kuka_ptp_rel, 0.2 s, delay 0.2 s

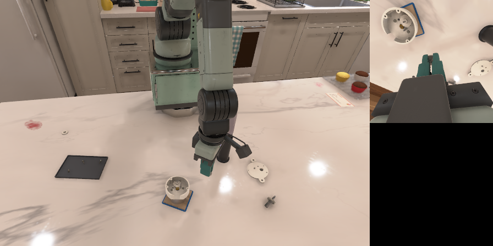R joints -6 47 -3 104 3 29 130, 485 -6 113, 1 -2 -100, -78 63 -2, 9. Camera 847 -150 596, -76 16 -63, 19 98 2

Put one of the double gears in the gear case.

PTP_REL {A1 2.92, A2 1.05, A3 -0.77, A4 -0.40, A5 1.44, A6 -0.58, A7 -0.34}
GRIP(0.0)
